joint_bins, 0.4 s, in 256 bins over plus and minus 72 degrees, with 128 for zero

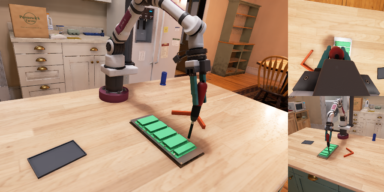R joints -7 34 83 -16 51 -6, 533 54 195, 33 0 -94, 2 -100 0, 34. Camera 863 -447 431, -73 56 -39, 58 81 9

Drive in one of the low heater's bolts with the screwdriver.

129 137 112 126 135 125 0
